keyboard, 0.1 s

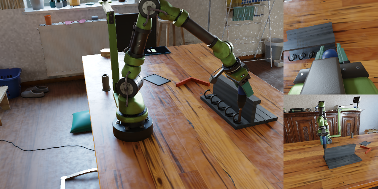R 394 523 1077, 51 85 15, 31 -2 -95, 40. Camera 1447, -2 44 90, 100 4 0

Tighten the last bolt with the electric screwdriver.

> x40
